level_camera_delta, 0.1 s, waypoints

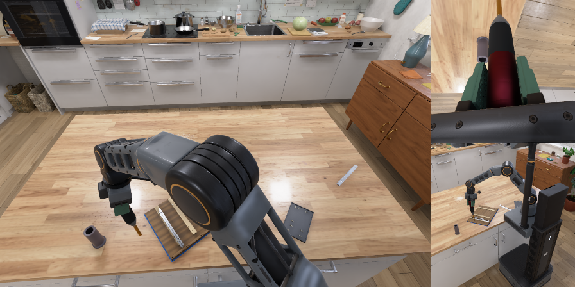R -280 554 331, -17 97 -15, 45 -6 -89, 35. Base. Camera 829, 0 68 73, 100 0 0

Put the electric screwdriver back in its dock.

R449484501501516497465 B500500500
